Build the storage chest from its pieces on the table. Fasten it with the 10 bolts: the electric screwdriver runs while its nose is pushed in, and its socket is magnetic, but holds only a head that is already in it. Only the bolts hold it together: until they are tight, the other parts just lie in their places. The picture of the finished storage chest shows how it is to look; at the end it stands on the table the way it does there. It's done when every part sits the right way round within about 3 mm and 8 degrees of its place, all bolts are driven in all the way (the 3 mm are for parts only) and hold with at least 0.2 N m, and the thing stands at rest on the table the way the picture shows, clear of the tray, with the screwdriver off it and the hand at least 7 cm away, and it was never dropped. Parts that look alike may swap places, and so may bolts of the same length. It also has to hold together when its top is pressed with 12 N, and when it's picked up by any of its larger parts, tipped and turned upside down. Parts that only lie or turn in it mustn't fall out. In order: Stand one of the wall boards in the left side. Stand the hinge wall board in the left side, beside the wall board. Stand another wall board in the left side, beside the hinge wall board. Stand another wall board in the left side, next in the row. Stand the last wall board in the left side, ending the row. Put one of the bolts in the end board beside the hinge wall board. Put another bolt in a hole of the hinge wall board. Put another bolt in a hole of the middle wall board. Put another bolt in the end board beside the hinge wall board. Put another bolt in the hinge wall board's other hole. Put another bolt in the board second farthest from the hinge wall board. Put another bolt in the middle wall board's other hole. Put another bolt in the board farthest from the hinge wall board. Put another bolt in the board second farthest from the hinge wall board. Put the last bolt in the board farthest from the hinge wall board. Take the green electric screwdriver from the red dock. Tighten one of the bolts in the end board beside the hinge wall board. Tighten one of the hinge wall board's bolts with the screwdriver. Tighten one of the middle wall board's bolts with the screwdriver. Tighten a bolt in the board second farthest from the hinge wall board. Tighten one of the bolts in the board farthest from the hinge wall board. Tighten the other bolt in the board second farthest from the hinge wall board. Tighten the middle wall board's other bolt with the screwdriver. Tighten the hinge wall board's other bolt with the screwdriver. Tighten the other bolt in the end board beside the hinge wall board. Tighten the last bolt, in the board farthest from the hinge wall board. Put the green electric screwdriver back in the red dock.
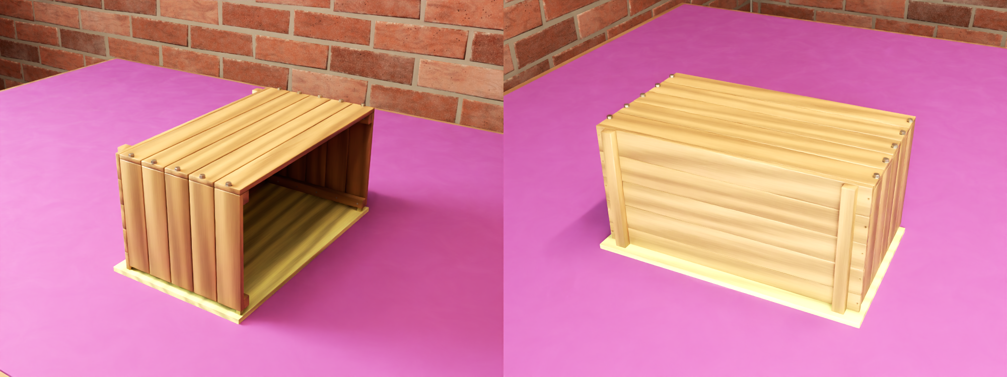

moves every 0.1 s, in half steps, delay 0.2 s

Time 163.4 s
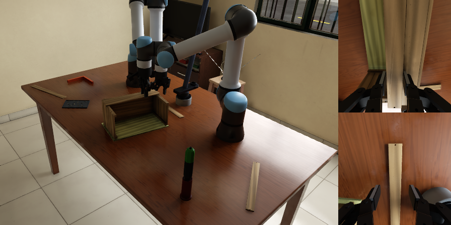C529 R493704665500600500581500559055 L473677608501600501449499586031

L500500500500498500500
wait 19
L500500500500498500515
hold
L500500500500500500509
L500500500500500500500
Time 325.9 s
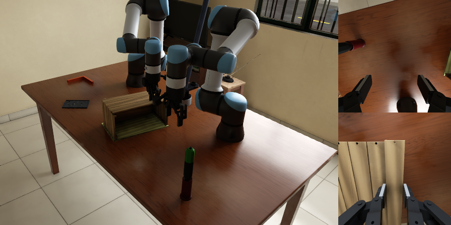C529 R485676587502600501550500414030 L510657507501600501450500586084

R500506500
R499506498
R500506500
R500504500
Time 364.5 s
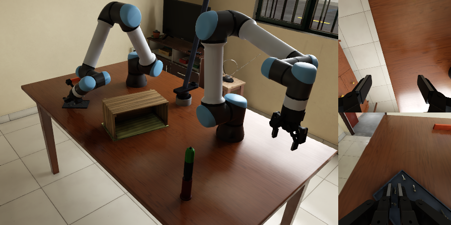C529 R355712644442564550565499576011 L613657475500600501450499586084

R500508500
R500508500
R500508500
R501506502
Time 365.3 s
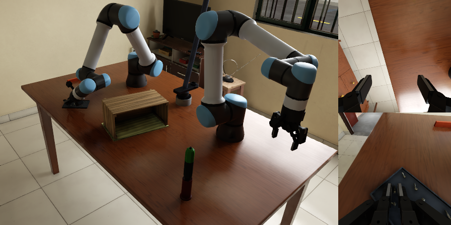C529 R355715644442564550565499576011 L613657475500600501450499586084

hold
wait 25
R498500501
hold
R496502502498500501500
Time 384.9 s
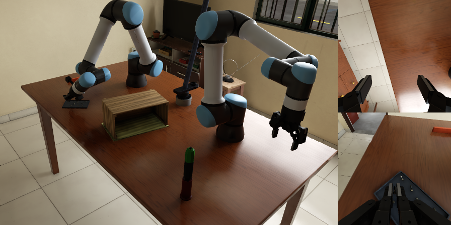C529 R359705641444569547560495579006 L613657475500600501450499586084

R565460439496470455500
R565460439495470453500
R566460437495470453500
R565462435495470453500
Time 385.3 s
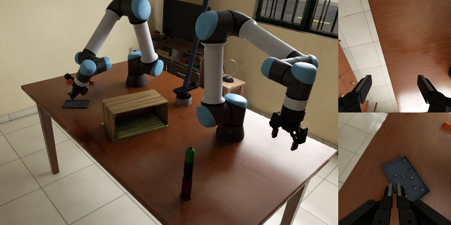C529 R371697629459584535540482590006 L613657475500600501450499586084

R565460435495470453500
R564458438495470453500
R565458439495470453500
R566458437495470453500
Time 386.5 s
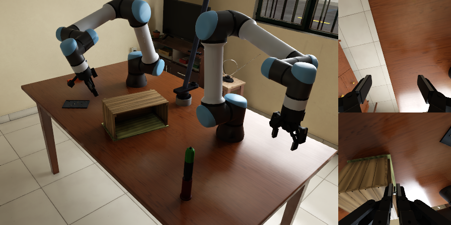C529 R413670590535591523457494590006 L613657475500600501450499586084

R514520488498494488500
R506524494
R501518497
hold
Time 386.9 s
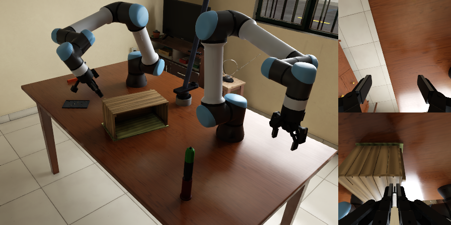C529 R418671586544586526449500586006 L613657475500600501450499586084

hold
hold
hold
hold
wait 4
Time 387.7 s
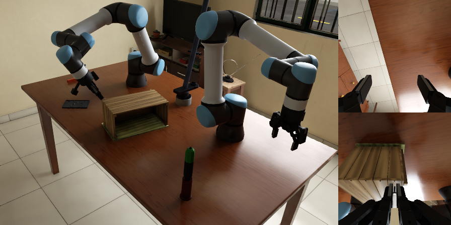C529 R418673586545586526449501586006 L613657475500600501450499586084

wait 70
R500504500
R500508500
R501510502
R500510500
R500508500
R500508500
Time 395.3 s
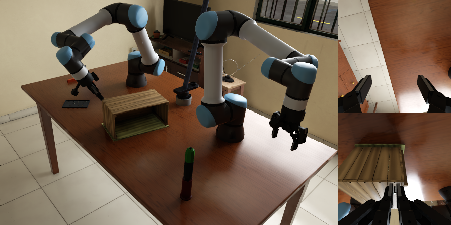C529 R418674586545586526449501586006 L613657475500600501450499586084

R499506498
R499506498
R500504500
R501506502
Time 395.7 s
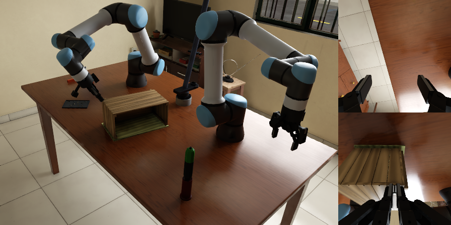C529 R418676586545586526449501586006 L613657475500600501450499586084

R500500500
hold
hold
hold
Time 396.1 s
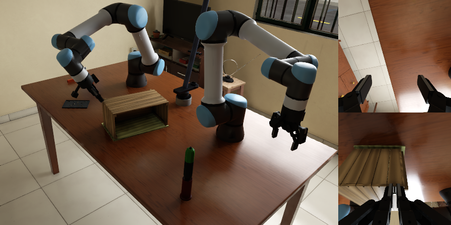C529 R418676586545586526449501586006 L613657475500600501450499586084

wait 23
R503500501
R503502501
hold
R502502499
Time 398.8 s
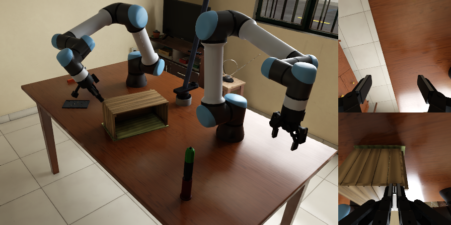C529 R418676586545586526449501586006 L613657475500600501450499586084

R500502500
hold
R498502501
R498502501
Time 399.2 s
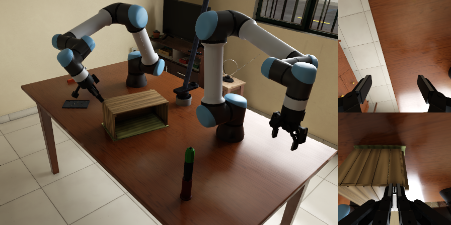C529 R418677586545586526449501586006 L613657475500600501450499586084

hold
R499502498
R501502497
R502504499
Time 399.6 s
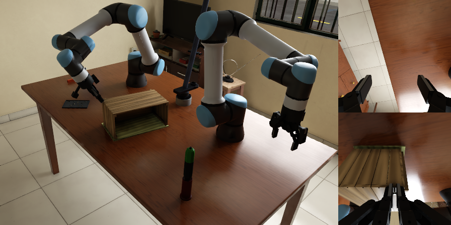C529 R418677586545586525449501586006 L613657475500600501450499586084

hold
hold
R500502500
hold
R500502500
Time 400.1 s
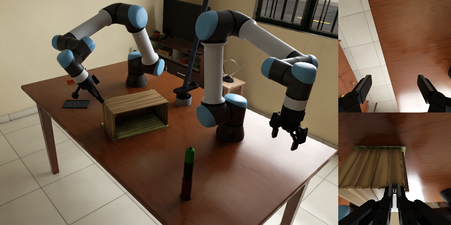C529 R418678586545586526449501586006 L613657475500600501450499586084

R500502500
hold
hold
hold
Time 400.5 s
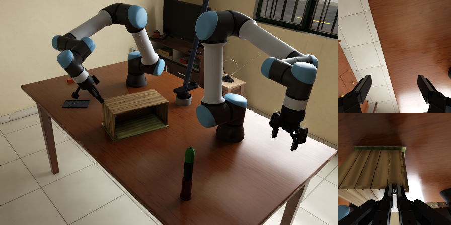C529 R418678586545586526449501586006 L613657475500600501450499586084

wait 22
R500502500500500500508
hold
hold
hold
hold
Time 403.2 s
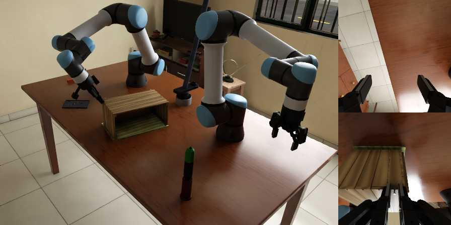C529 R418678586545586526449501586014 L613657475500600501450499586084

hold
R500502500500500500497
R500502500500500500493
R500502500500500500493
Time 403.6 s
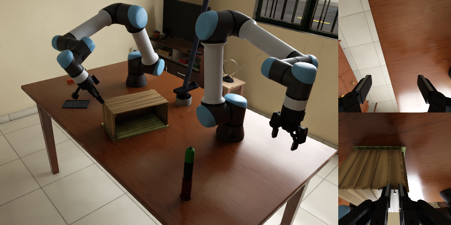C529 R418678586545586526449501586014 L613657475500600501450499586084

R501500502500500500507
hold
R500502500
hold
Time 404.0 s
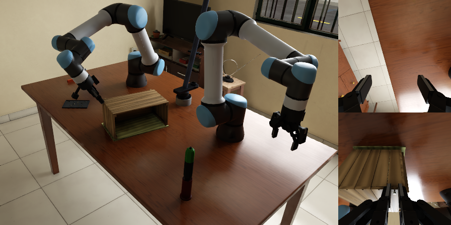C529 R418678586545585526449501586014 L613657475500600501450499586084

hold
hold
hold
hold
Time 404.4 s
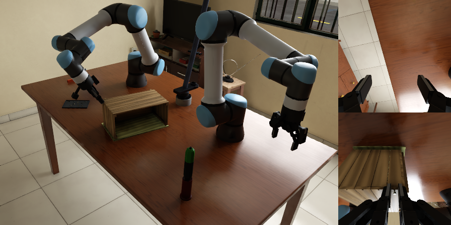C529 R418678586545585526449501586014 L613657475500600501450499586084

hold
hold
hold
hold
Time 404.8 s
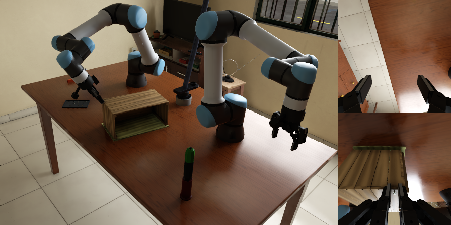C529 R418678586545585526449501586014 L613657475500600501450499586084

hold
hold
hold
hold
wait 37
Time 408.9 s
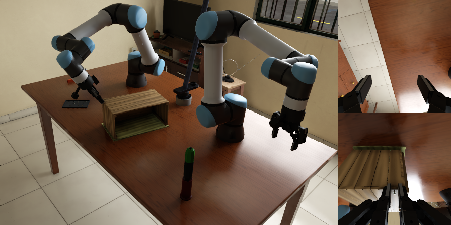C529 R418678586545585526449501586014 L613657475500600501450499586084

hold
hold
hold
hold
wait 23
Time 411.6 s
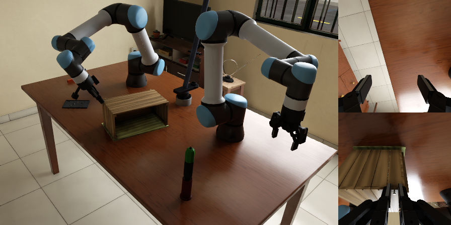C529 R418678586545585526449501586014 L613657475500600501450499586084

hold
hold
hold
hold
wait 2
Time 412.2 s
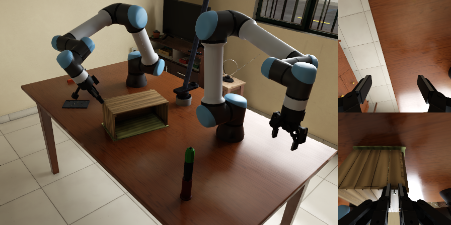C529 R418678586545585526449501586014 L613657475500600501450499586084

hold
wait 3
R500494500
R500482500
R496470505500502504500
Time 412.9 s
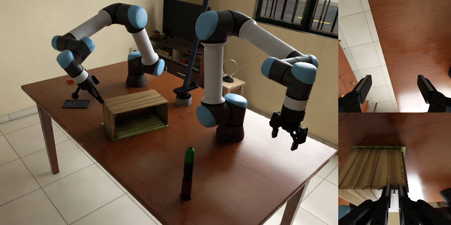C529 R418678586545585526449501586014 L613657475500600501450499586084

R492464514500504509506
R477472533496508518500
R461486558493512529504
R447496577492514539500
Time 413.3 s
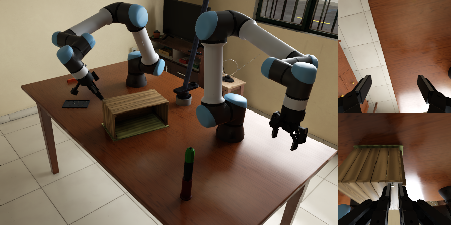C529 R417673587543587525451499587014 L613657475500600501450499586084

R440500585493518545500
R440502590492518548500
R440502594493518549504
R442504593493518549500
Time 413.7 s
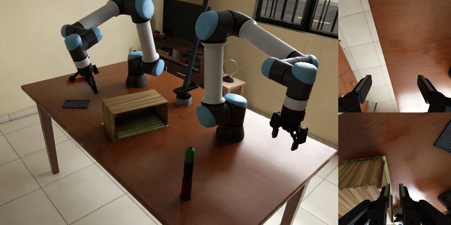C529 R407671602521596517462492592018 L613657475500600501450499586084

R440506594493520549500
R442512593491520550500
R444522590491518550500
R451544577492518552500
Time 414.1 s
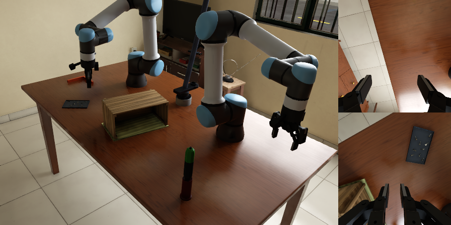C529 R394672622489599511479487597022 L613657475500600501450499586084

R456568565492520552505
R463586554493520549500
R470596546493520549496
R475594538494518547500
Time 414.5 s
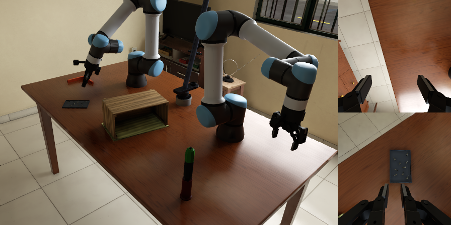C529 R383681639455589508497490599028 L613657475500600501450499586084

R480584534494514540500
R485572527496510530500
R489564517498508522500
R493548508
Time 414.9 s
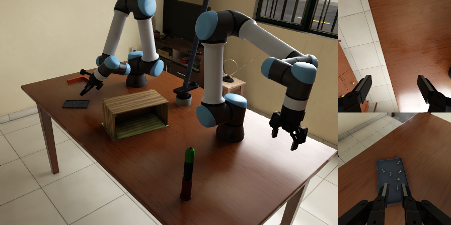C529 R377702649429570511514498599024 L613657475500600501450499586084

R497534504
R500518500501500502500
R500508500
hold
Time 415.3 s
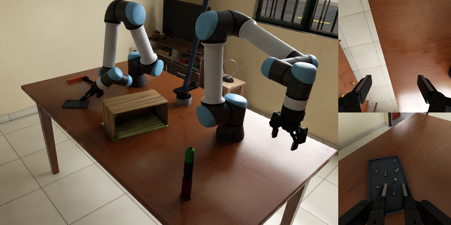C529 R375711651425565513516499599024 L613657475500600501450499586084

hold
hold
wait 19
R500500500500500500488
R499502498500502500500
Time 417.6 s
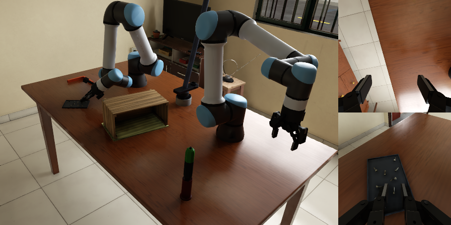C529 R375712650425565513516499599024 L613657475500600501450499586084

R499506498500502500492
R497508499500502500500
R499510498
R499508498
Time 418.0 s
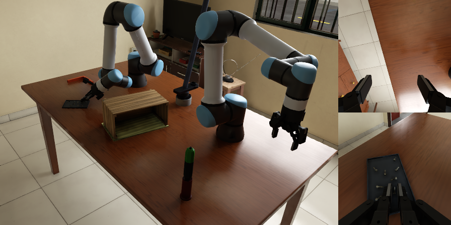C529 R375713650425565514517499599011 L613657475500600501450499586084

R500506500
R500504500
R500506500
R500506500
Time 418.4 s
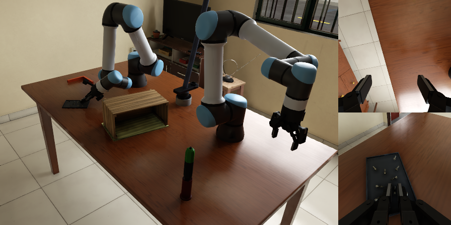C529 R375714650425565514518499598011 L613657475500600501450499586084

R500506500
R500500500
hold
hold
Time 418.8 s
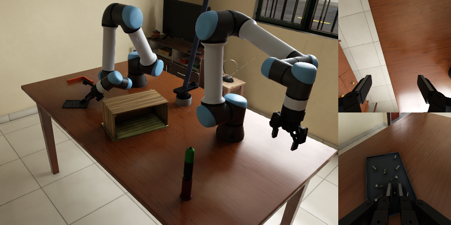C529 R375715650425564514518499598011 L613657475500600501450499586084

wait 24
R500500500500500500503
hold
R500500500500500500496
hold
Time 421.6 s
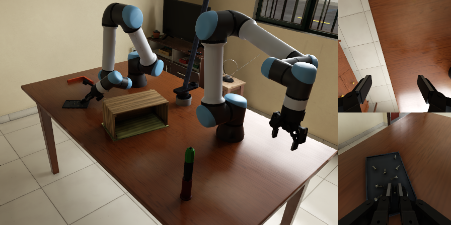C529 R375715650425565514518499598012 L613657475500600501450499586084

hold
hold
R500500500500500500495
hold
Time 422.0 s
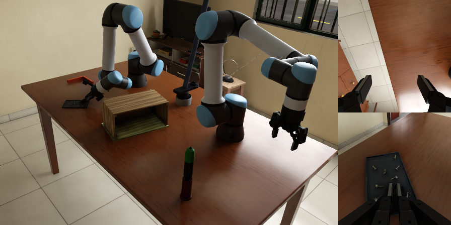C529 R375715650425565514518499598007 L613657475500600501450499586084

hold
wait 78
R500496500
R502486499
R504470498
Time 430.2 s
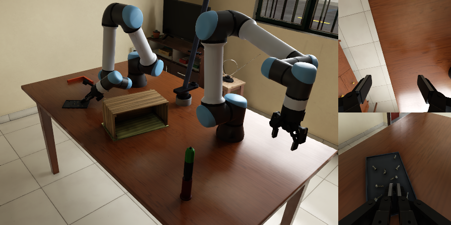C529 R375714650425565514518499598006 L613657475500600501450499586084

R503454496500498496500
R505440488502496487500
R512428480505492479500
R519418472504488470500
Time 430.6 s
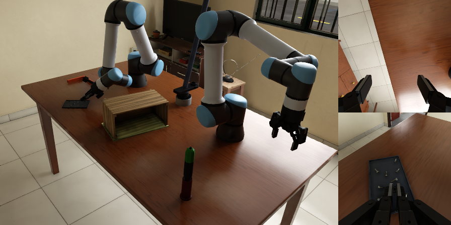C529 R376707649426566513516499599006 L613657475500600501450499586084

R524410464505486463500
R528410460506484458500
R533412459507484455500
R537418450507482455500
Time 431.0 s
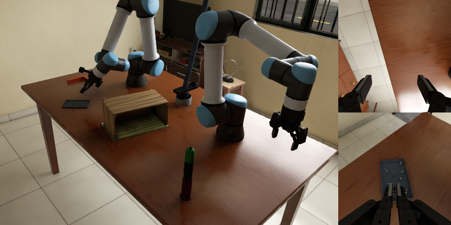C529 R380689642441580510506492599006 L613657475500600501450499586084

R540430439507482455500
R547446428509482454500
R555468417509482454500
R558486411507484455500
